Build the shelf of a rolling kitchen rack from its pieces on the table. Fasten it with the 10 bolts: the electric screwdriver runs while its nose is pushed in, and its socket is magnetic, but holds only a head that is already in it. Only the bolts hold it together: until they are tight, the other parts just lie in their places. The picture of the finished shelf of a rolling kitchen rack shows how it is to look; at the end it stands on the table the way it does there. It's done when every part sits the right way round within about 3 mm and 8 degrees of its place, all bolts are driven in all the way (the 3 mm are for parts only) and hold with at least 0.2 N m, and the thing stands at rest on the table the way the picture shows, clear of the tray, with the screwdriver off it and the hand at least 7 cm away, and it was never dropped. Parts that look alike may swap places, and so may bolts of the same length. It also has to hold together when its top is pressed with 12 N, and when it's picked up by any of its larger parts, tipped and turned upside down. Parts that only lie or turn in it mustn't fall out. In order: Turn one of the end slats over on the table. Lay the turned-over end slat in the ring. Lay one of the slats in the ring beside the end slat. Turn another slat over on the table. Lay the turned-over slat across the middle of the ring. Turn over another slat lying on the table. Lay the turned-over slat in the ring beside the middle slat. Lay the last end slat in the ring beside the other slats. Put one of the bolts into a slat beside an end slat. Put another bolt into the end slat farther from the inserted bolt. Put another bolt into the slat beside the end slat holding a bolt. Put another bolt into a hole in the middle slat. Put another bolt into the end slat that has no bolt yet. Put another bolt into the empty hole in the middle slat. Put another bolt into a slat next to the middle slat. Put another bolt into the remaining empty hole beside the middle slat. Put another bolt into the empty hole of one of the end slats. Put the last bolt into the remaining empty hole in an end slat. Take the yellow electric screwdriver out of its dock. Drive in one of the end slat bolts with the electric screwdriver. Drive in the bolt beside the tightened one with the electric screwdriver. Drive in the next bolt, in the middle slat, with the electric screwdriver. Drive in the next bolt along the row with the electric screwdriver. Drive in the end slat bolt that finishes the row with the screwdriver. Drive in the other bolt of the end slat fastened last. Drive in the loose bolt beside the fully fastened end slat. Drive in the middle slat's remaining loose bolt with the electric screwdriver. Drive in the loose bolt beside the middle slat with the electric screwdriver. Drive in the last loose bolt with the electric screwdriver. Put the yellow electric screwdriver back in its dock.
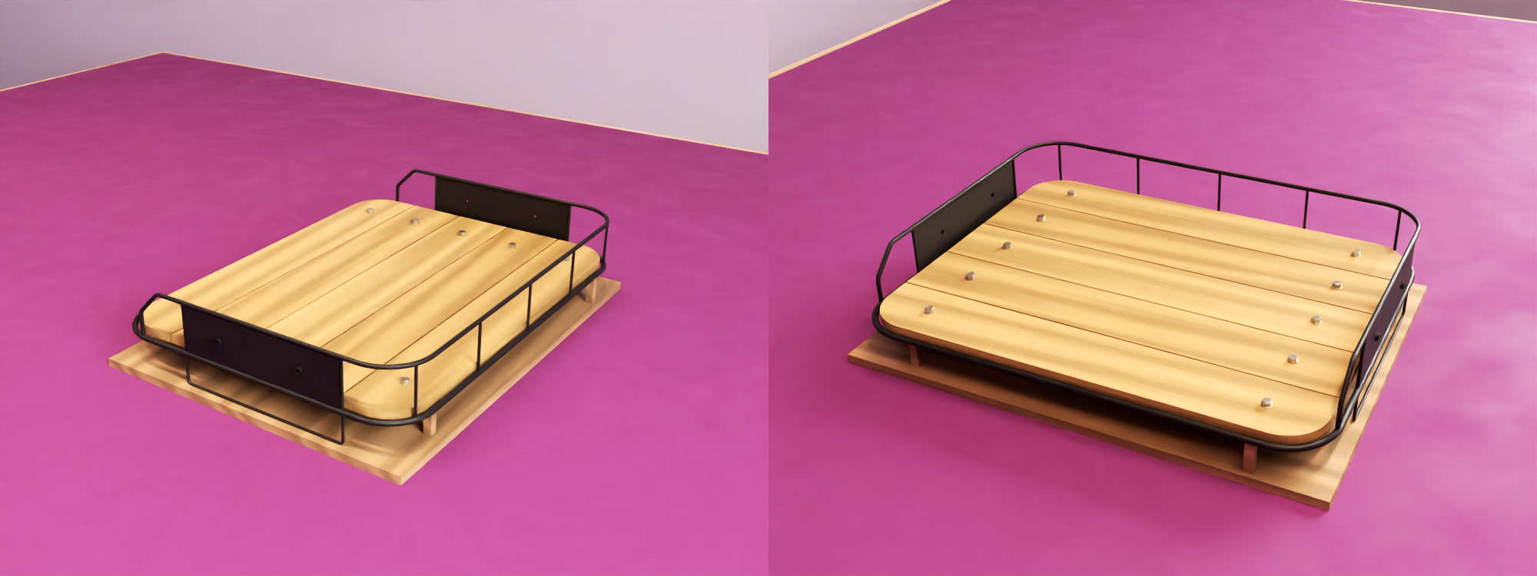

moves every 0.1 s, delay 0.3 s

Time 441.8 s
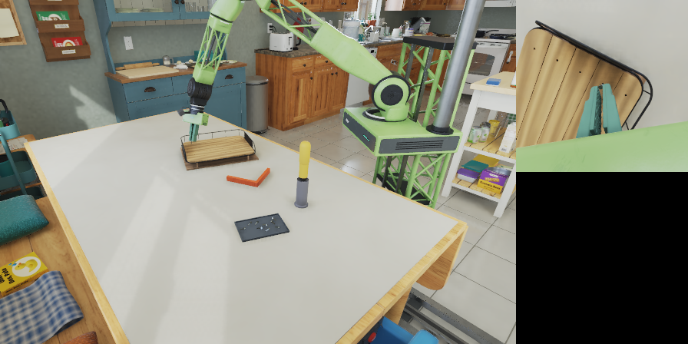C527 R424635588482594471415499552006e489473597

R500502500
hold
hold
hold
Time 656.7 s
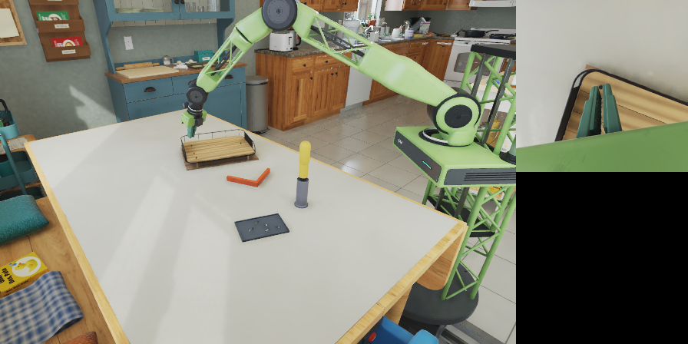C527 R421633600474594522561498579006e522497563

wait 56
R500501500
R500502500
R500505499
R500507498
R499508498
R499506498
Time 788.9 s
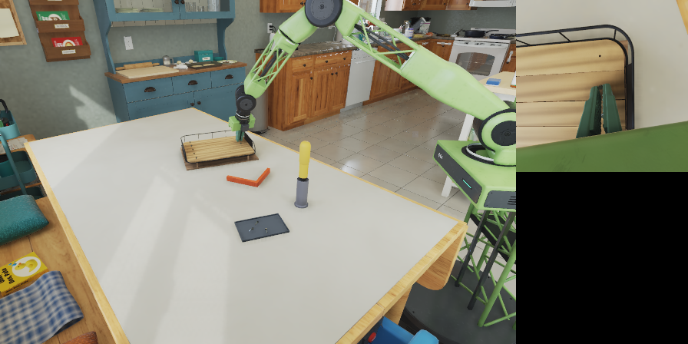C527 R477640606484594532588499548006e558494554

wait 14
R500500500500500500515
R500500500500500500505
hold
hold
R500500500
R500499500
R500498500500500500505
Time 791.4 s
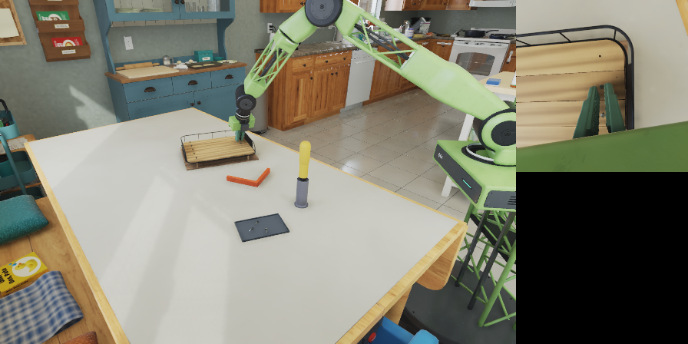C527 R477639606484594532588499548012e559494554

hold
hold
hold
hold
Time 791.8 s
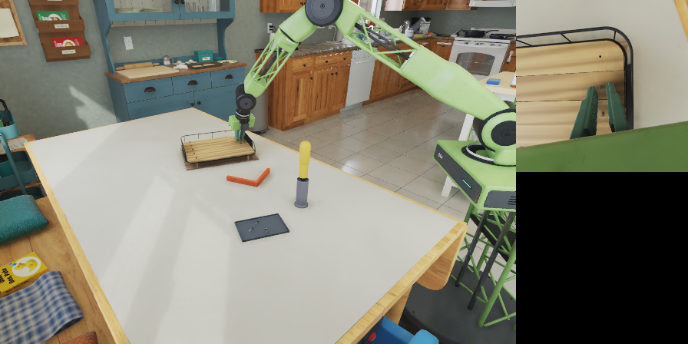C527 R477639606484594532588499548016e559494554

hold
hold
hold
hold
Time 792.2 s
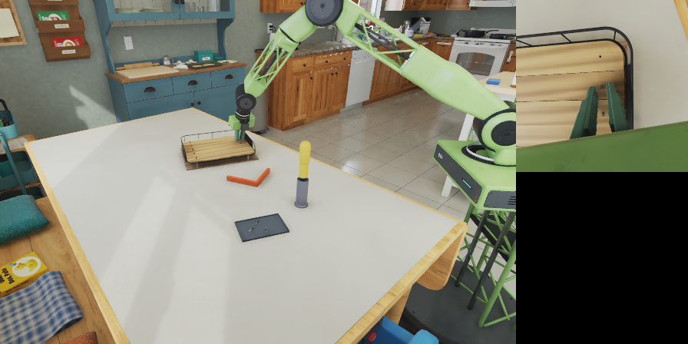C527 R477639606484594532588499548016e559494554

hold
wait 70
R500493500
R500484499
R502475493499501499500
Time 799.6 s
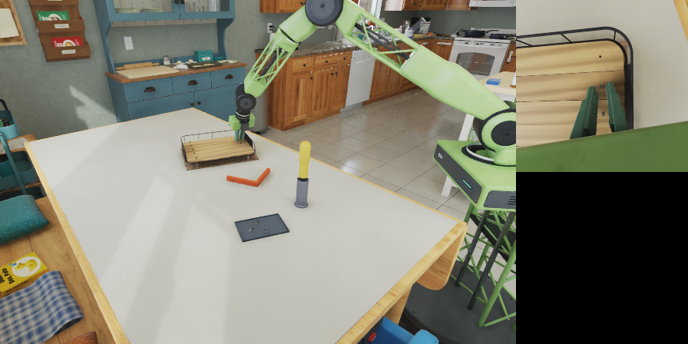C527 R477639606484594532588499548016e559494554

R504471486497502498500
R506476473495502496500
R508485460492503494500
R510493450490504493500
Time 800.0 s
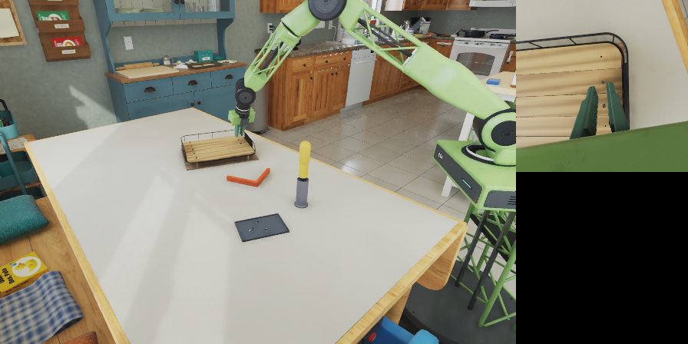C527 R478631604485594531588498547016e561489553

R512495448490504493503
R512497446489504492500
R511499446488504492514
R511499446488504492500
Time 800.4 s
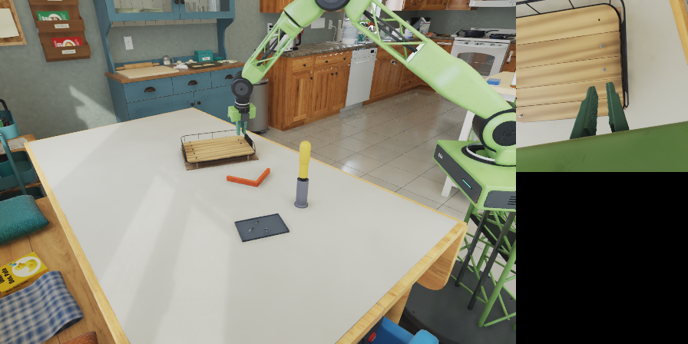C527 R482625586494598520590496543016e563482545

R512497446488504493500
R511498446487503493500
R510498446487503493500
R510498445487503493500
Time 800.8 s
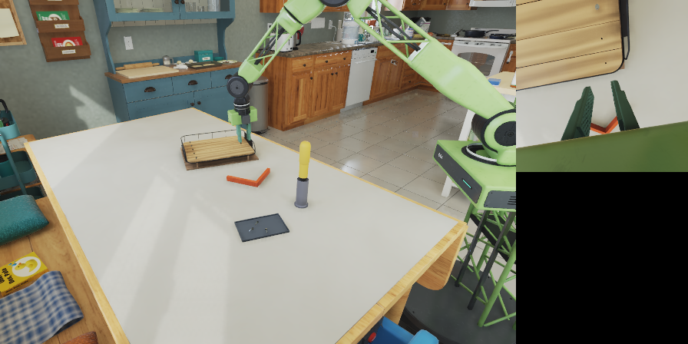C527 R487624563506600504592493539030e562479537

R510498445487503494500
R510498446486504494500
R510499446486504494500
R511500446486503495500
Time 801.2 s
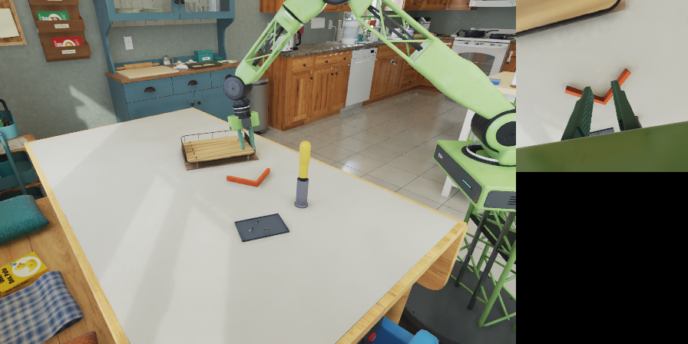C527 R492623539516598486593490536030e561478529

R510500445486504496500
R509499446486504496500
R508499447486504496500
R508499446486504497500
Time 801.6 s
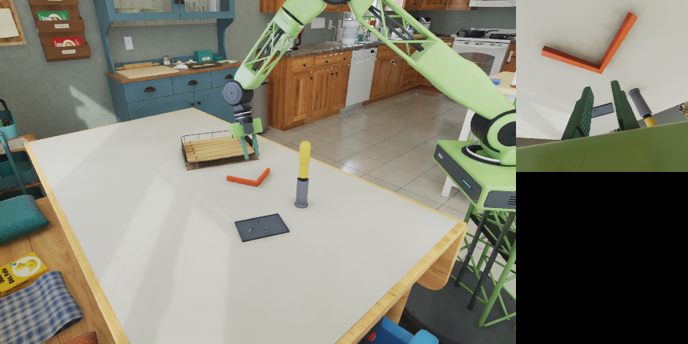C527 R497623515522592466594490533030e559478522

R509498446486504497500
R509500446486505498500
R507504446486505498500
R507507447486505498500
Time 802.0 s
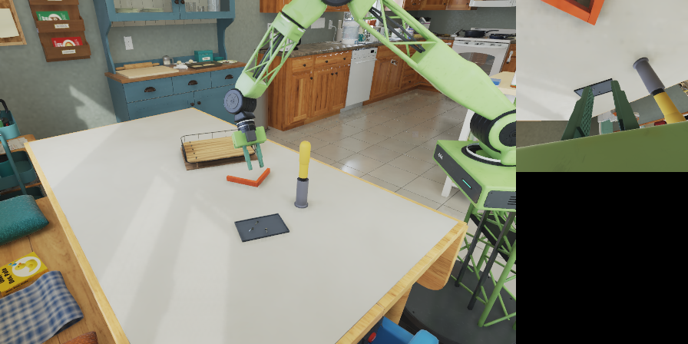C527 R501622489524580446595492529030e557479514

R506510448487506499500
R507513450487506500500
R508515451487506500500
R507519453488506501500
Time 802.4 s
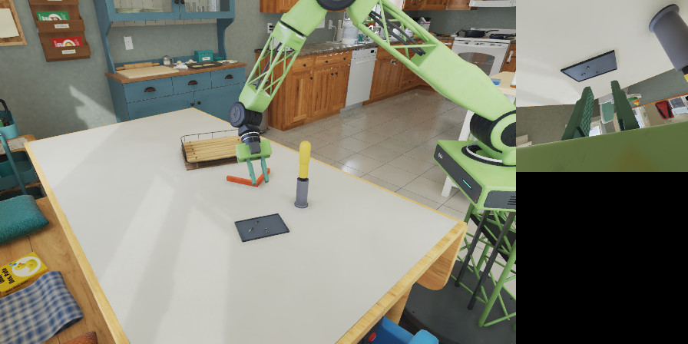C527 R504624466521568429597494523030e553483506

R506522455490506501500
R504523465492505501500
R503524476494504501500
R502519488
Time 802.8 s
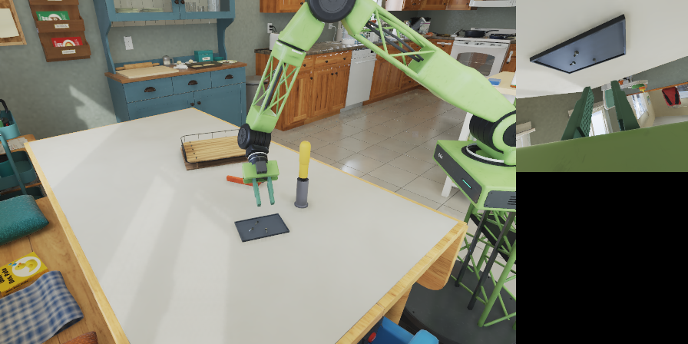C527 R508631445514555417599499516030e548491497

R501514496
R500507500
R500504500
hold
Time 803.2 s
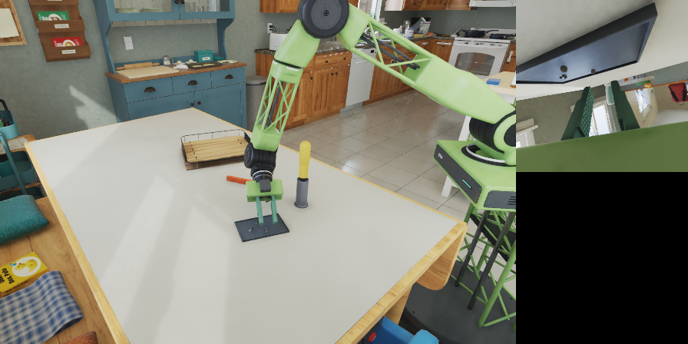C527 R508639438511550414599500512030e543499493

hold
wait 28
R499501500499500500484
R498503501
R497505502500500500480
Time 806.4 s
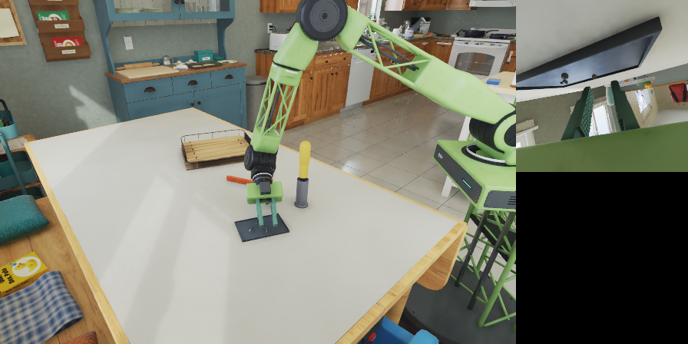C527 R508640438510550414599500512030e543500493

R497506502
R498507501
R499507500
R499505499
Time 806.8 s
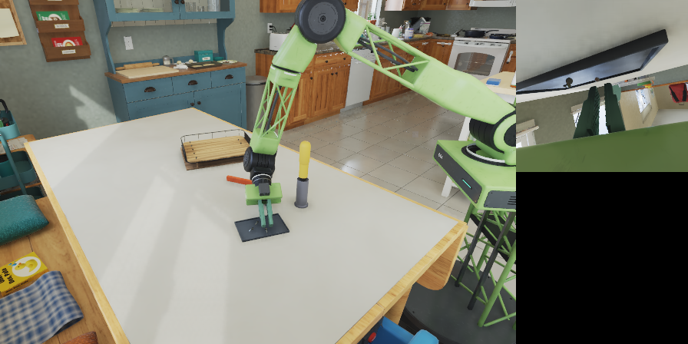C527 R507642439511550414599500512010e542502494

R500505499
R500504500
hold
R501504500500500499490
